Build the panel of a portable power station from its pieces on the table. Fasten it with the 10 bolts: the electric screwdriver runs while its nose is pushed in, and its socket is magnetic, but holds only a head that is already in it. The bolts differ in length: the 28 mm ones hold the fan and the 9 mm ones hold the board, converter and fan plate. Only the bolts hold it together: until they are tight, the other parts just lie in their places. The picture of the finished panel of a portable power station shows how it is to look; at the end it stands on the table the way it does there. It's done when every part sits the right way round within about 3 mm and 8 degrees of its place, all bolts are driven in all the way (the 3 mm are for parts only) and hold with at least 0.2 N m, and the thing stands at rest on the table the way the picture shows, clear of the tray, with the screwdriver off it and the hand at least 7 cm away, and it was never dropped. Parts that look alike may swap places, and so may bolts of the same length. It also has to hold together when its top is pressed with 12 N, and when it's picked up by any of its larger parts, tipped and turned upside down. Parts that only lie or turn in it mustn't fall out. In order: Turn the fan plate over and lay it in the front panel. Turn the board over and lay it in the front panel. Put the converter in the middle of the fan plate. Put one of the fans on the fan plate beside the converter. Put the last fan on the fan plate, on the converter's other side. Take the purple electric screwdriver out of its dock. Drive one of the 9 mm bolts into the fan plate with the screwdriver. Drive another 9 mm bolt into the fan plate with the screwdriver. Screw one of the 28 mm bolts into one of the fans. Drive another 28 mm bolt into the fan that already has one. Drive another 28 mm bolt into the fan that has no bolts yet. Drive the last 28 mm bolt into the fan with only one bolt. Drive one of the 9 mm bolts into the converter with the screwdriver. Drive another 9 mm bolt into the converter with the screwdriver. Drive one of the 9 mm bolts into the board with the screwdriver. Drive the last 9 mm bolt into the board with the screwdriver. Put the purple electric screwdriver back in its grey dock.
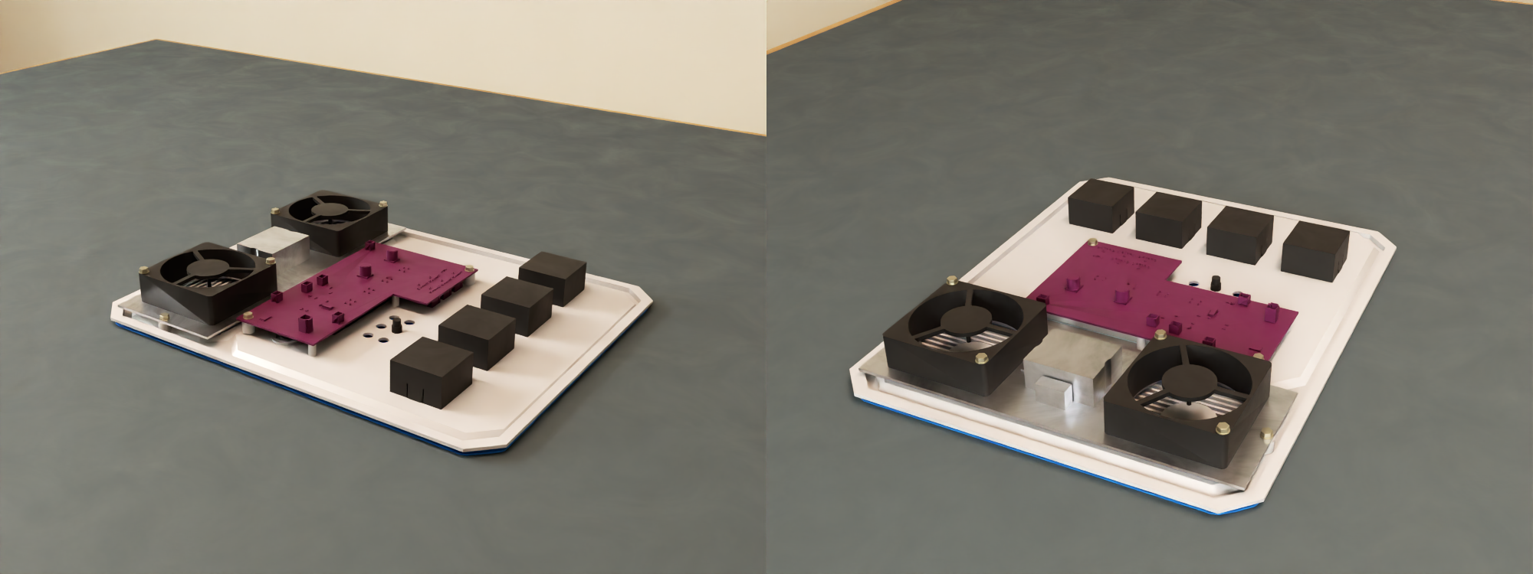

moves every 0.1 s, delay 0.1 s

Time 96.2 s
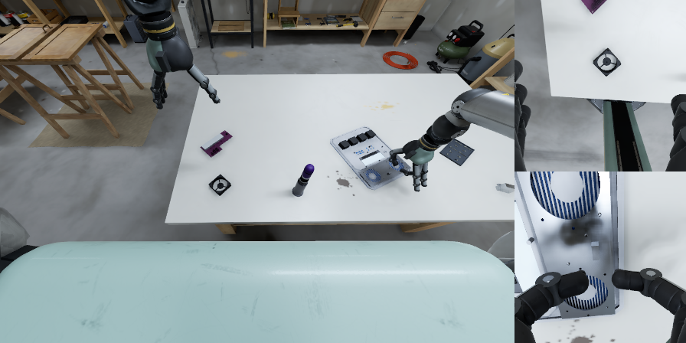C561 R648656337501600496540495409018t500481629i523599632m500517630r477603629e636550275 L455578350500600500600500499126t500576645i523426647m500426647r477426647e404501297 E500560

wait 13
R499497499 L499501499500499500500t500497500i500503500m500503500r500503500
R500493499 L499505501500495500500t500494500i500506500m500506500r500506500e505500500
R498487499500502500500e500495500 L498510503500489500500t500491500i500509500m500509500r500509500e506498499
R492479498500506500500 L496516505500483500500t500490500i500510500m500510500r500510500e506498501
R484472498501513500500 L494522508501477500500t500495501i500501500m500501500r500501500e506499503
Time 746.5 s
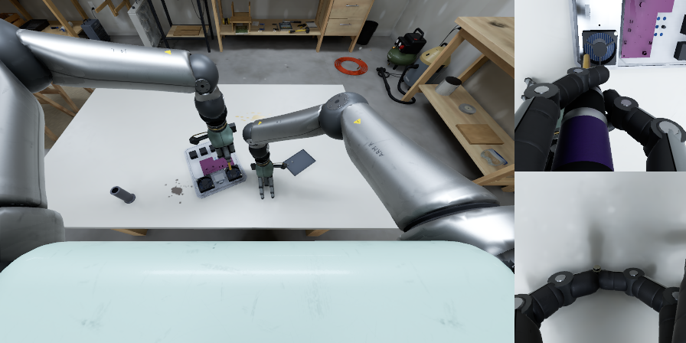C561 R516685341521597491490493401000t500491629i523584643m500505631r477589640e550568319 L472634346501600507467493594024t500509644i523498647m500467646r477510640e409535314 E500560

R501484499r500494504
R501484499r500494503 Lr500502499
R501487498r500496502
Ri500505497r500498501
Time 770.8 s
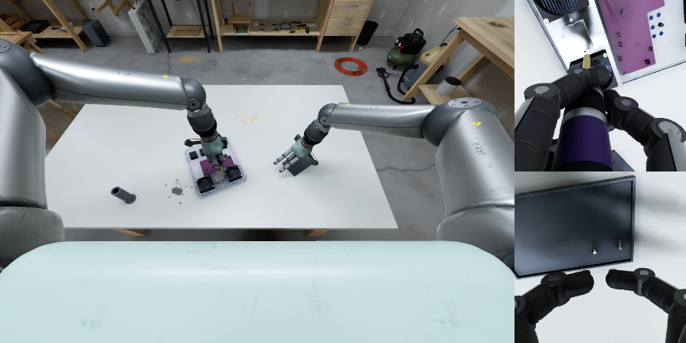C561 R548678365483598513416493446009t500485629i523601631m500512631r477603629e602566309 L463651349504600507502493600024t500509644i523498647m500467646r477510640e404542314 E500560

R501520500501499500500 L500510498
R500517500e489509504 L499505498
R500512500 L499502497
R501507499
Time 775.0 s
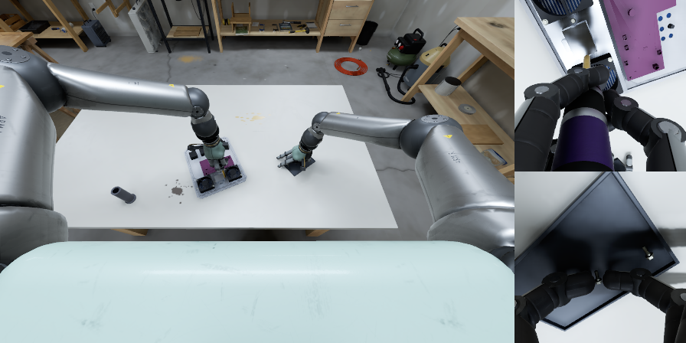C561 R552687367492599513400492501005t500486628i523583643m500510630r477588641e597575309 L464656348503600506502493600024t500508644i523498647m500467646r477510640e405544315 E500560

R500487499501495498500i500497502
R500480499502488497500i500501499m500501500r500502499
R500482499502479496500i500512492m500503500r500506496
R500490498503471495500i500513492r500509494
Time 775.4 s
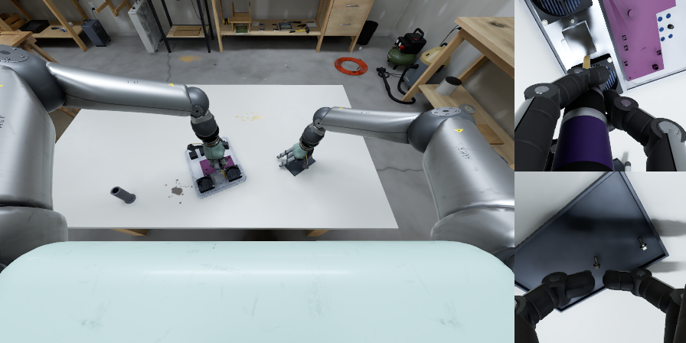C561 R552680367494599514402496483006t500486628i523584643m500511630r477589640e599569310 L464655348503600506502494600024t500508644i523498647m500467646r477510640e405544314 E500560

R500496498503466494500i500512492r500506495
R499497499503465493500i500510492r500509492e492487507
R499498499503465493500i500505496r500509493
R499497499503465494500
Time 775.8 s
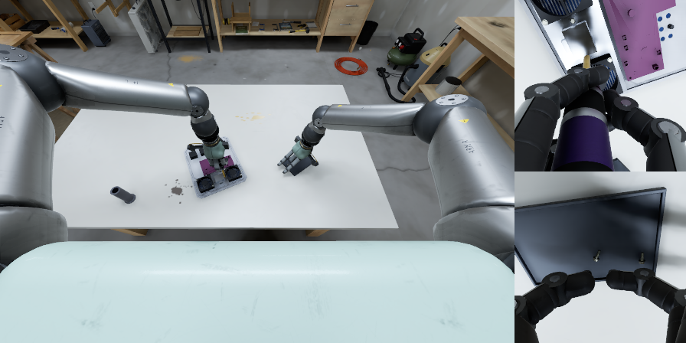C561 R552679366495599516424507436008t500486628i523595635m500512630r477596635e597563312 L464655348503600506502493600024t500508644i523498647m500467646r477510640e405544314 E500560

R500497499502464494500i500504496r500506495
R501497500502465493500i500504496r500504496e494495503
R500498500503464493500i500504496r500503497
R499498499503464493500i500502498r500503497e497500501
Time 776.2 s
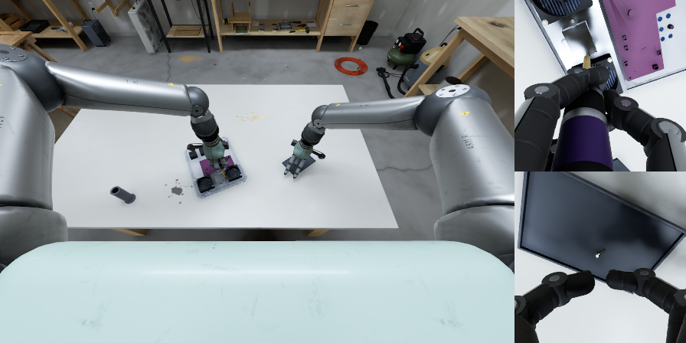C561 R552679367496599517469515406008t500486628i523597634m500512630r477599632e596560313 L464655348503600506502493600024t500508644i523498647m500467646r477510640e405544314 E500560

R499497499502465493500r500503498
R501497499502465493500e499501501
R500497499502464493500i500504497r500503497
R501498499502465492500e499502500
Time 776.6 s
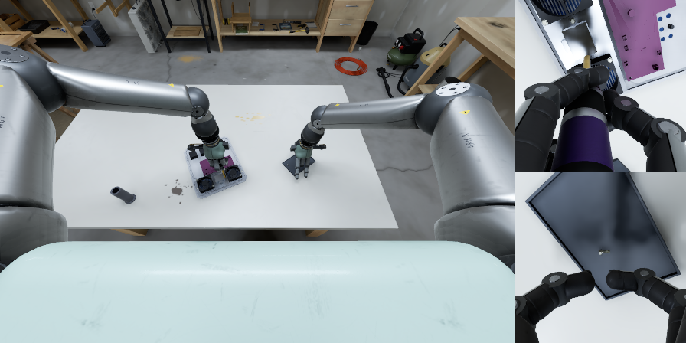C561 R552677366497598518524518405008t500486628i523595635m500512630r477602630e596559313 L464655348503600507502493600024t500508644i523498647m500467646r477510640e405544314 E500560

R500497500502465492500i500505496r500501499
R501498499502465492500i500504496e499502500
R499497499502465493500i500504496
R500498498501465492500e499502500
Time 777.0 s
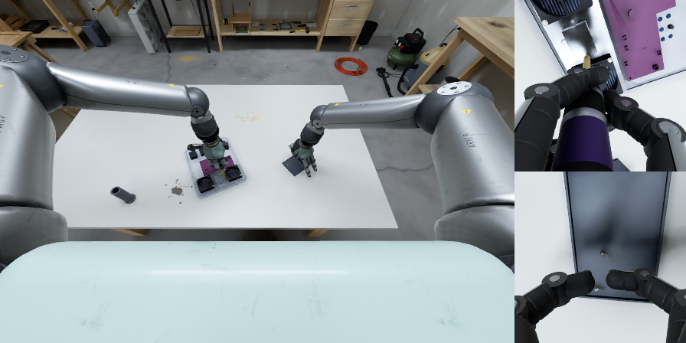C561 R552677367499598519571514431008t500486628i523599633m500512630r477603629e596559313 L464655348503600506502493600024t500508644i523498647m500467646r477510640e405544314 E500560

R499497500501464492500i500502498
R500498499501464492500e498502501
R500497499501465492500
R501498499501466492500e499503500
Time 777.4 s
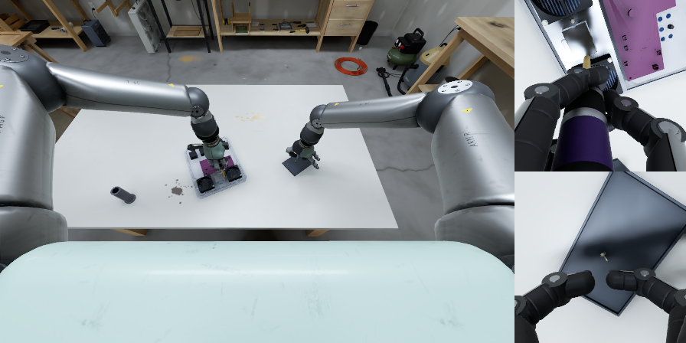C561 R552676366500598520598505478008t500486628i523597634m500512630r477603629e596558313 L464655348503600506502493600024t500508644i523498647m500467646r477510640e405544314 E500560

R500497500501470493500i500505495
R501498499501476494500
R499498499501481495500
R500498499500486496500
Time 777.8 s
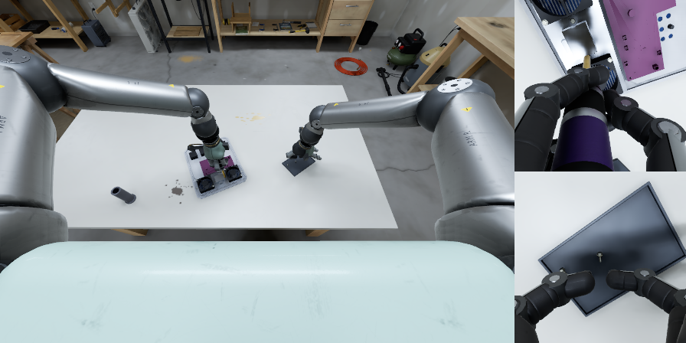C561 R552676367501598521598495517008t500486628i523598633m500512630r477603629e595557313 L463656348503600506502493600024t500508644i523498647m500467646r477510640e405545314 E500560

R500498499500492498500
R501499499500497499500
hold
hold
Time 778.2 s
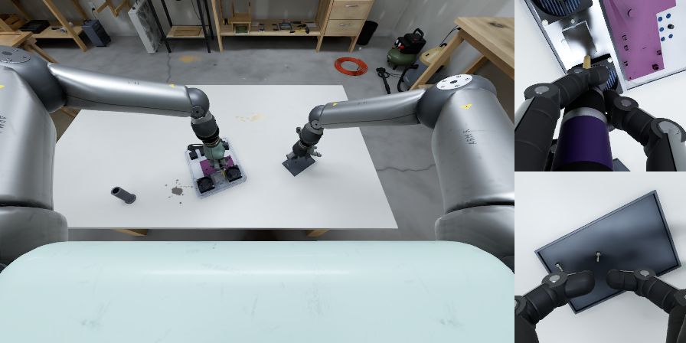C561 R552676367501598521597493524008t500486628i523598633m500512630r477603629e595557314 L464656348503600506502493600024t500508644i523498647m500467646r477510640e405544314 E500560

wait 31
R500500499500501500500 L500500499
R500503499500504500500 L500498499
R499507499500509500500 L500496499
R498512499500516500500 L500497498
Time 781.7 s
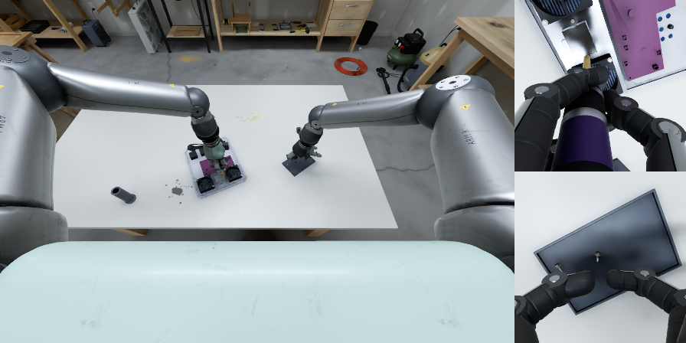C561 R553677367502598521598493520008t500486628i523598633m500512630r477603629e594558314 L464655348503600506502494600024t500508644i523498647m500467646r477510640e405544314 E500560

R498516499500520500500
R499517499501520500500 L500498500
R500516499501516500500
R501513498501508500500 L500498498
